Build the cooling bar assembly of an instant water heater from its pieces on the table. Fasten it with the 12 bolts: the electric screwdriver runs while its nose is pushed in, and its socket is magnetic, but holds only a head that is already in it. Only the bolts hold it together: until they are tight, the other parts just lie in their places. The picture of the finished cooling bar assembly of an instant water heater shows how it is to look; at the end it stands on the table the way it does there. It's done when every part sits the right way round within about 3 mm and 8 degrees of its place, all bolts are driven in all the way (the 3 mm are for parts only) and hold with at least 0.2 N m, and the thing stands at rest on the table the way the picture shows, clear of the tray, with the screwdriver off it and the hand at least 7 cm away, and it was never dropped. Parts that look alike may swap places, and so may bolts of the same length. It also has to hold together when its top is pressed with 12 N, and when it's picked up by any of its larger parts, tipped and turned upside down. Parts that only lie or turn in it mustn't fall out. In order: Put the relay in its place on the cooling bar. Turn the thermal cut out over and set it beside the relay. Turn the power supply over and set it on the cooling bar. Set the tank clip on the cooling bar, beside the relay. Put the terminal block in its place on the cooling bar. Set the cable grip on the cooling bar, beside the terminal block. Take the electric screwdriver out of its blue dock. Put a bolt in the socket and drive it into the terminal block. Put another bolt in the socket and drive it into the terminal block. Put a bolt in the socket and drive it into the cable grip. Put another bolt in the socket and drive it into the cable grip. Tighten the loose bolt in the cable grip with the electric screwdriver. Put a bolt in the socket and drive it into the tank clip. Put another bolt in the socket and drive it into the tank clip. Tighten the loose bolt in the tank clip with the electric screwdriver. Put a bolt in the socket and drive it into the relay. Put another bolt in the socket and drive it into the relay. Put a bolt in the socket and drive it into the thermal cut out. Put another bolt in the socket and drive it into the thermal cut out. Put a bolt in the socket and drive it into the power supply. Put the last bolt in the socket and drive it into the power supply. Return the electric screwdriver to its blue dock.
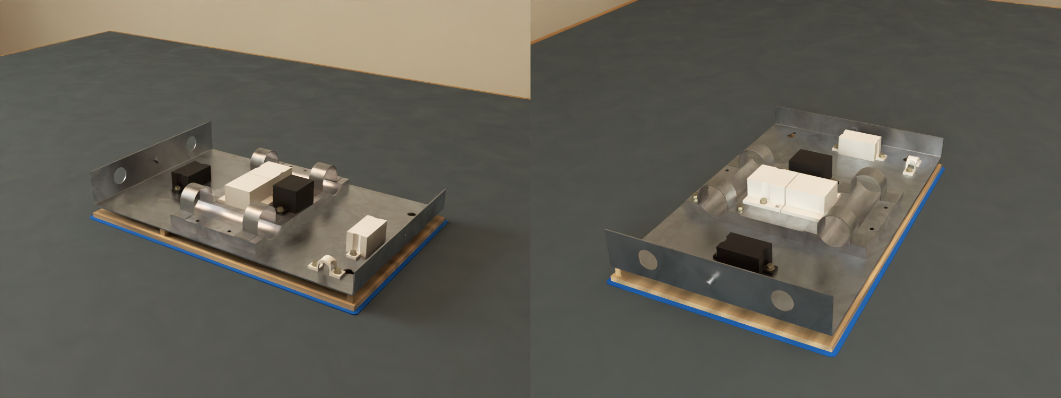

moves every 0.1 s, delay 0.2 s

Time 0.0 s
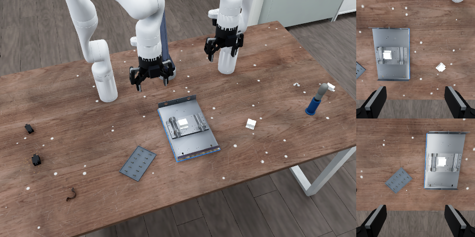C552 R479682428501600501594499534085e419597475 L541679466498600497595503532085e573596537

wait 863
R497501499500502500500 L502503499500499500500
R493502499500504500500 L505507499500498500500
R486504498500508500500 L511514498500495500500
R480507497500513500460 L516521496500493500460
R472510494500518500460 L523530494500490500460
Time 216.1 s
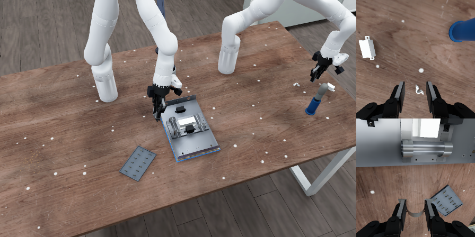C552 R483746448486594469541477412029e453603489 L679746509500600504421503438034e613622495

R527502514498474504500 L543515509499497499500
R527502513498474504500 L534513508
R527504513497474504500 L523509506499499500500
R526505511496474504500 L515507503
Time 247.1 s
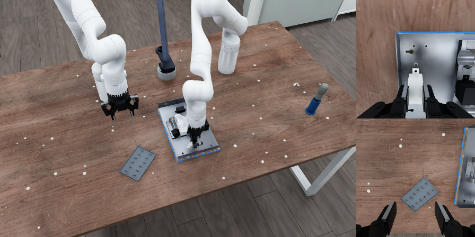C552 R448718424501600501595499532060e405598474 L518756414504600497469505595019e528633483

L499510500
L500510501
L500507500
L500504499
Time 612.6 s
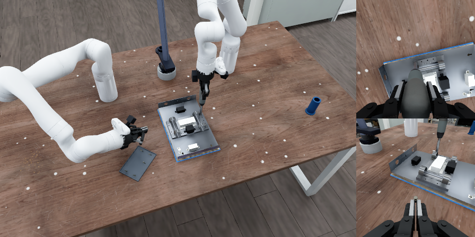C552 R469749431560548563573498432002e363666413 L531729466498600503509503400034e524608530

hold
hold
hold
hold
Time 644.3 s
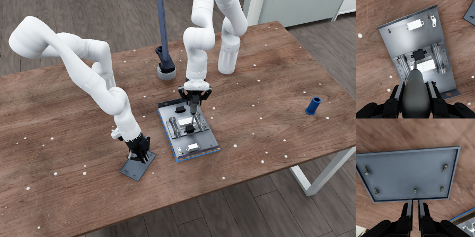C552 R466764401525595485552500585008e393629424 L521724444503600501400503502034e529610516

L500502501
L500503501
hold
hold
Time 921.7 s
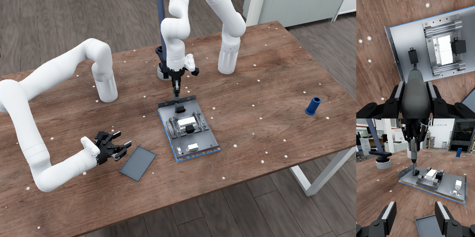C552 R450737412567525570573498431060e358680412 L502730471499600502508502400034e510615539

L501504500
hold
hold
L500505500
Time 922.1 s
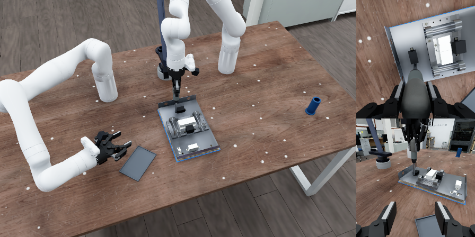C552 R450737412567525570573498431060e358680412 L502730472499600502508502400034e510614539

hold
hold
hold
hold
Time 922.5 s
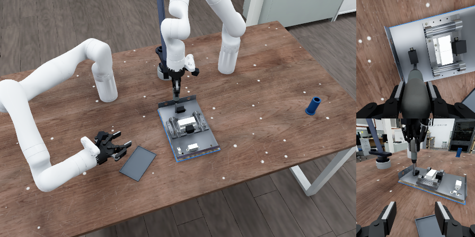C552 R450737412567525570573498431060e358680412 L502730471499600502508502400034e509615539

hold
hold
hold
hold
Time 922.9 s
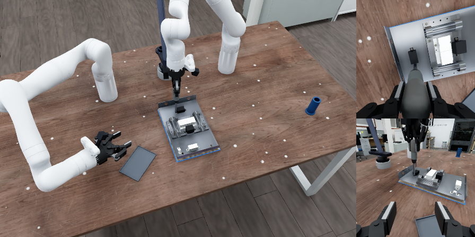C552 R450737412567525570573498431060e358680412 L502730471499600502508502400034e509615539

hold
L500504501
hold
hold
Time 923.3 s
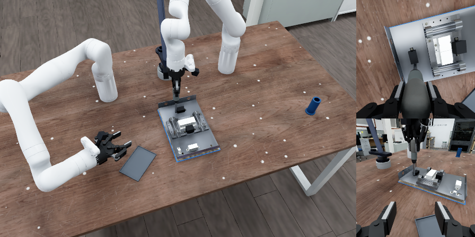C552 R450737412567525570573498431060e358680412 L502731471499600502508502400034e509615539

hold
hold
L501504500
hold
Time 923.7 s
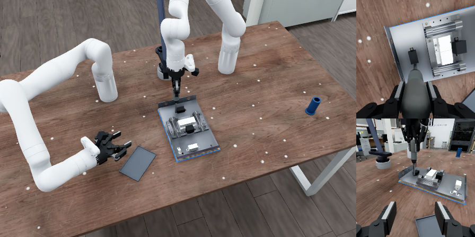C552 R450737412567525570573498431060e358680412 L502731472499600502508502400034e509615539

hold
hold
hold
hold
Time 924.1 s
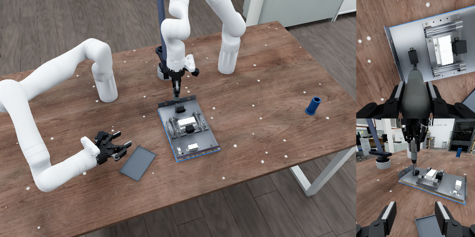C552 R450737412567525570573498431060e358680412 L502731471499600502508502400034e509615539

hold
hold
hold
hold
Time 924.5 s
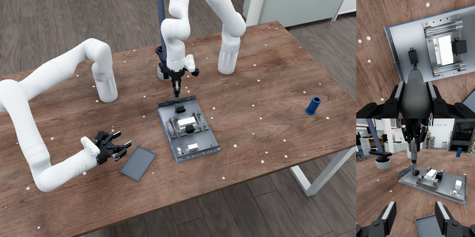C552 R450737412567525570573498431060e358680412 L502731471499600502508502400034e509615539

hold
hold
hold
hold
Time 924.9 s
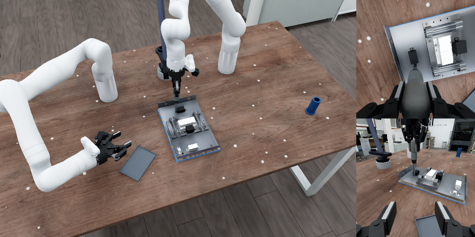C552 R450737412567525570573498431060e358680412 L502731471499600502508502400034e509615539

hold
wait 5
L501501500
L501499500
L501499500
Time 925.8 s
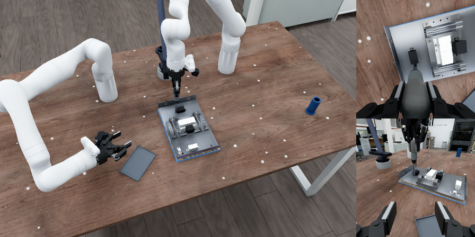C552 R450737412567525570573498431060e358680412 L502731471499600502508502400034e509615539

hold
L501503501
L500505501
L500506501
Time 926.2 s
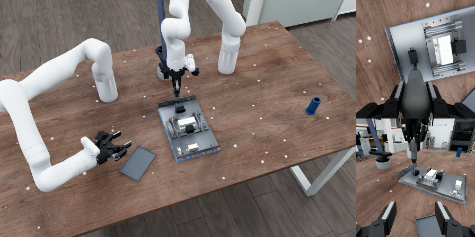C552 R450737412567525570573498431060e358680412 L502730472499600502508502400034e510614539

L500506501
hold
hold
hold
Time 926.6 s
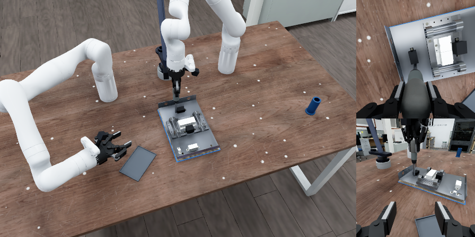C552 R450737412567525570573498431060e358680412 L502731472499600502509502400034e509615539

hold
hold
hold
hold
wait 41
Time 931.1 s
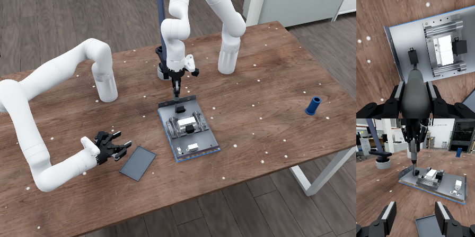C552 R450737412567525570573498431060e358680412 L502731472499600502508502400034e509615539

hold
hold
hold
hold
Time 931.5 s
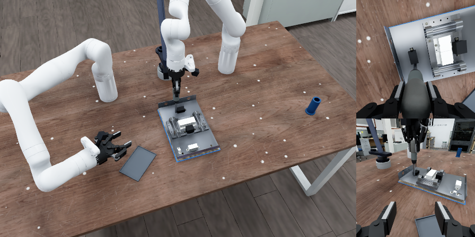C552 R450737412567525570573498431060e358680412 L502731472499600502508502400034e509615539

hold
hold
hold
hold
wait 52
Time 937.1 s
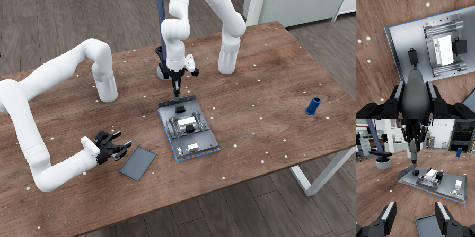C552 R450737412567525570573498431060e358680412 L502731472499600502508502400034e509615539

hold
hold
hold
hold
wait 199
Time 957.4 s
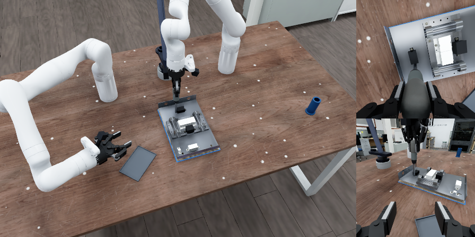C552 R450737412567525570573498431060e358680412 L502731472499600502508502400034e509615539

hold
hold
hold
hold
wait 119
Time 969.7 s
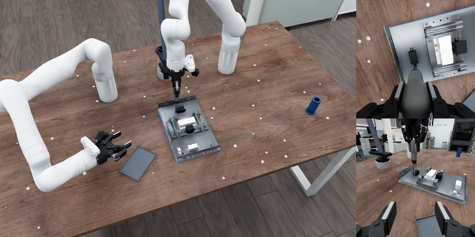C552 R450737412567525570573498431060e358680412 L502731472499600502508502400034e509615539

hold
hold
hold
hold
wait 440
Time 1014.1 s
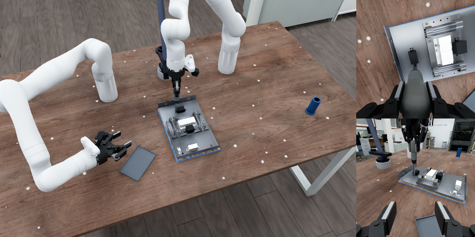C552 R450737412567525570573498431060e358680412 L502731472499600502508502400034e509615539

hold
hold
hold
hold
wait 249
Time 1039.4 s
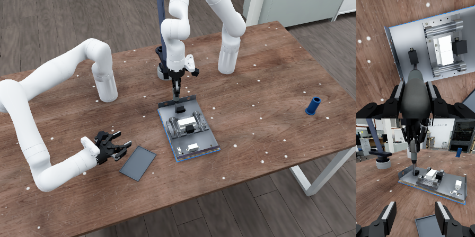C552 R450737412567525570573498431060e358680412 L502731472499600502508502400034e509615539

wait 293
L500502500
L500500500
L500495500
L500490500
L501483500
L502476499
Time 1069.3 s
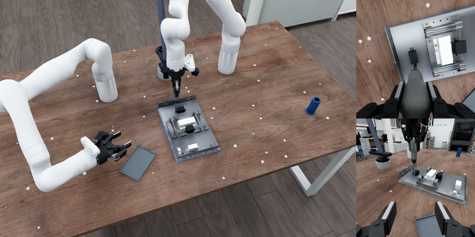C552 R450737412567525570573498431060e358680412 L502730472499600502508502400034e510615539

L507475500
L513477500
L524478500e518488505
L533481501
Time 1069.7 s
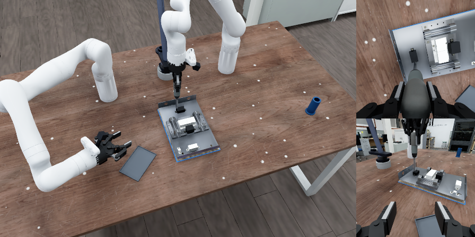C552 R450737412567525570573498431060e358680412 L503722472500600502508502400034e514611541

L543484502
L551486502
L556488502
L557490502
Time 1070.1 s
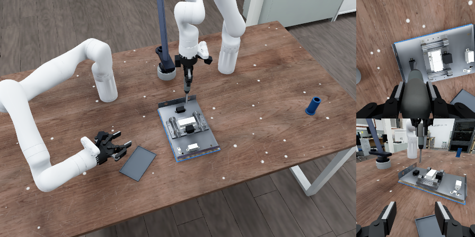C552 R450737412567525570573498431060e358680412 L517714472499600502508502400034e524606543

L558491501
L557491502e530491500
L556491502
L555492502
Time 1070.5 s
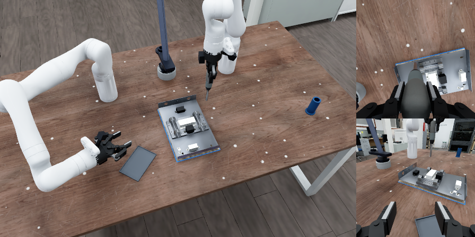C552 R450737412567525570573498431060e358680412 L540710473499600502508502400034e540599543

L557494502
L558495504
L558495504
L557495502
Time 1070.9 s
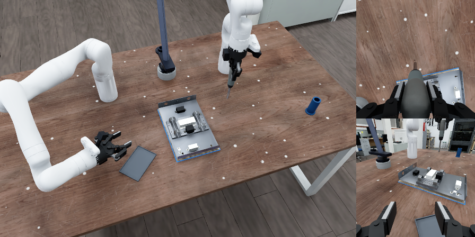C552 R450737412567525570573498431060e358680412 L564707473499600502508502400034e552596543

L557496501
L557496501
L557497501
L557498501
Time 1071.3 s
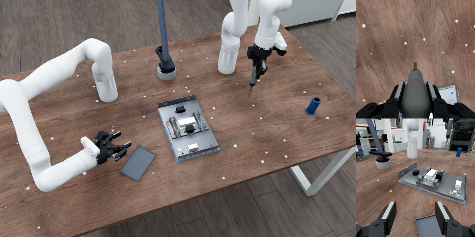C552 R450737412567525570573498431060e358679412 L589705475499600502508502400034e557596539

L556499502e504509461
L557498502
L557499502
L558499502
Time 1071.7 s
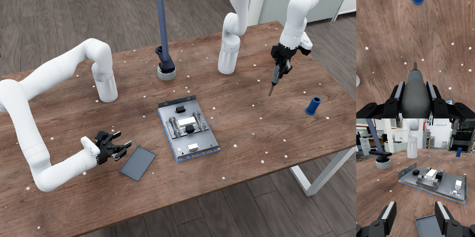C552 R450737412567525570573498431060e358679412 L612704475499600503508503400034e557599525

L558501502
L558502503500499499500
L556504504
L554504504e538517473
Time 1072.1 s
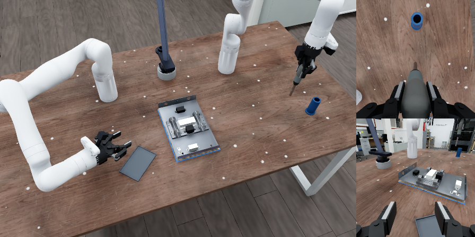C552 R450737412567525570573498431060e358679412 L640705476499600503508503400034e571606505

L547504503
L539504501
L529503500
L519503501
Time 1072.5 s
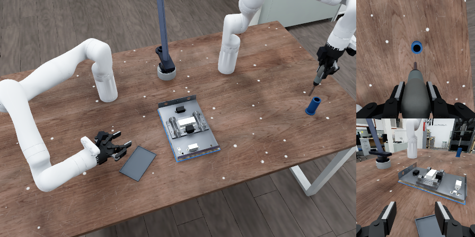C552 R450737412567525570573498431060e358679412 L659706477499600503508503400034e583611497

L509501500
hold
L501499500
hold
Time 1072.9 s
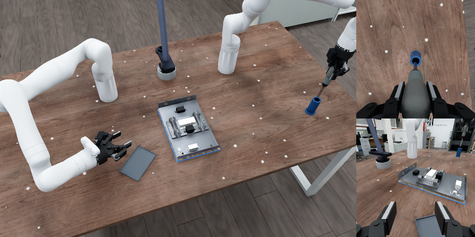C552 R450737412567525570573498431060e358680412 L668708477499600503509503400034e590614494

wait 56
L500500500
L500503500
L500507500
L500514500
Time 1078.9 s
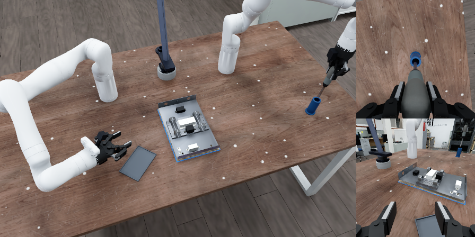C552 R450737412567525570573498431060e358680412 L668708477500600503509503400034e590614494

L500520500
L500527501e503508490
L500529500
L500529500
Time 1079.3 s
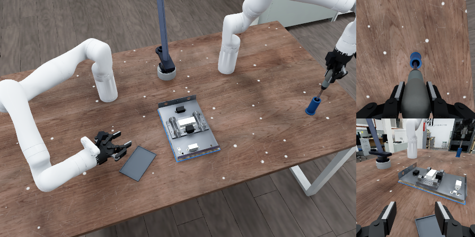C552 R450737412567525570573498431060e358680412 L668714477499600503509503400034e591616492

L500526499
L500520500
L500515500
L500509500
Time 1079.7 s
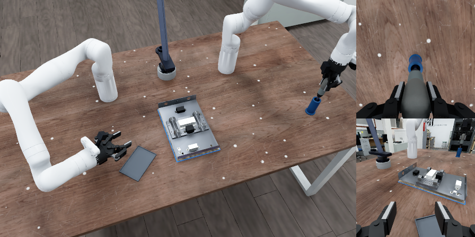C552 R450737412567525570573498431060e358680412 L668726477499600503509503400034e593620488

L500508501
L500504500
L500502500
hold
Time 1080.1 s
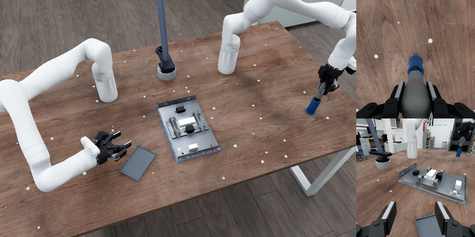C552 R450737412567525570573498431060e358680412 L668732477500600503509503400034e594621486

L500500499500500500526
hold
hold
hold
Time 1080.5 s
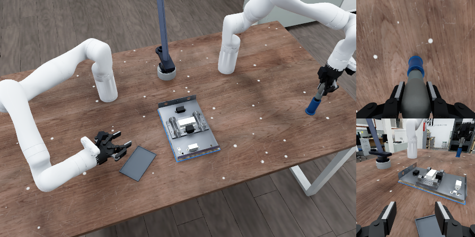C552 R450737412567525570573498431060e358680412 L668733477500600503509503400034e594621486

hold
hold
hold
L500497500
L500492500
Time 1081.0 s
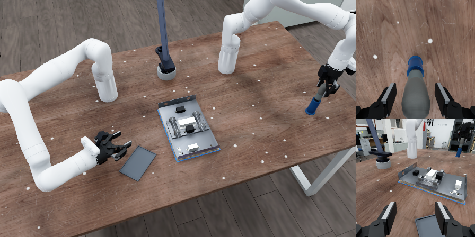C552 R450737412567525570573498431060e358680412 L668732477500600503509503400060e594621486

L500485500
L500480500
L501473500
L501470499e495494507
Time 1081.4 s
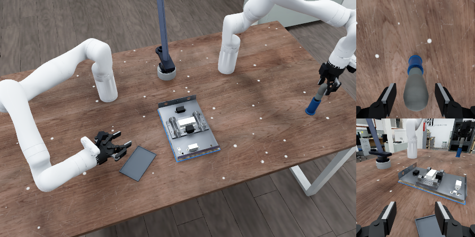C552 R450737412567525570573498431060e358680412 L668728477500600503509503400060e593620487

L500473499
L499480499
L500486500
L500492500
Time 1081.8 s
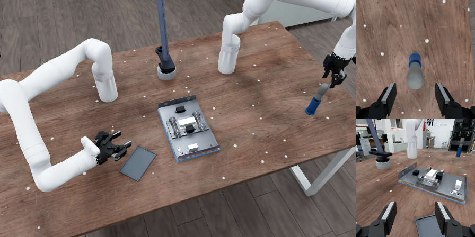C552 R450737412567525570573498431060e358680412 L668717477500600503509503400060e591617490

hold
hold
hold
hold
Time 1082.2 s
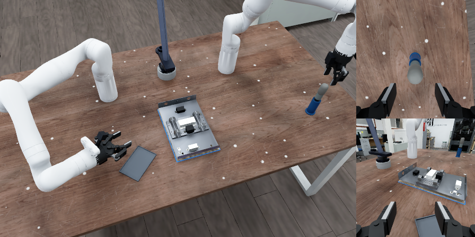C552 R450737412567525570573498431060e358680412 L668713477500600503509503400060e590616492

hold
L500500500
hold
hold
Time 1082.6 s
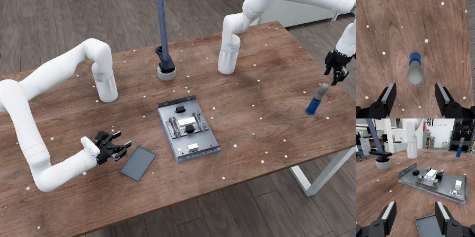C552 R450737412567525570573498431060e358680412 L668714477500600503509503400060e590616492

hold
hold
hold
hold
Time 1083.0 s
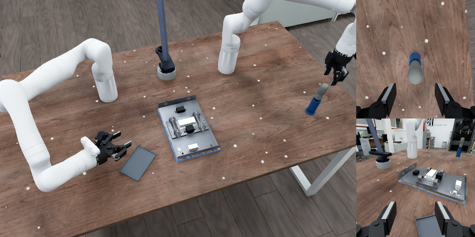C552 R450737412567525570573498431060e358680412 L668714477500600503509503400060e591616492

done
